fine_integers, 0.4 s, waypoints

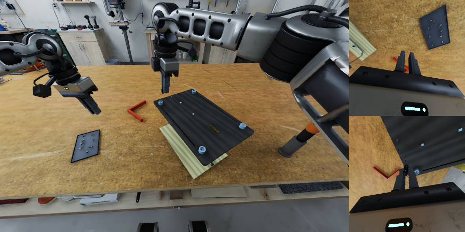R 530 19 225, 6 7 -100, -93 -35 -8, 10. L 467 280 173, 0 -17 -99, 31 94 -16, 11. Base. Head -2 42. Camera 123 -3 447, 74 -3 -67, -3 -100 0
52990,1884,22454,-25078,17347,-58,1024,46652,28004,17347,4833,30683,-2572,1111,0,0,0,-341,7339

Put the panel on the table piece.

53420,2011,22228,-25694,16596,-753,43,48991,36596,12575,1209,31358,-630,1111,-1,-1,0,-354,7340
